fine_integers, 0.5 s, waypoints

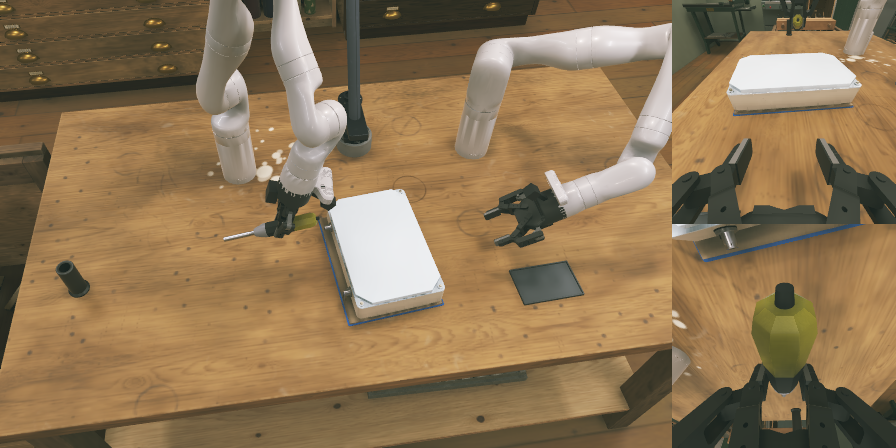R 369 -230 144, -3 -31 -95, 100 -8 0, 32. L 420 266 103, 0 -89 -45, -100 0 0, 70. Camera 1148 -214 1131, -61 8 -79, 14 99 0
36866,-22995,14394,21396,19707,-3468,3234,41961,26586,10284,15452,-15446,9539,7021

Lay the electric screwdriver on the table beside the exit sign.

37653,-24959,5246,20649,17353,-6263,11,41957,26598,10280,15433,-15432,9559,7021
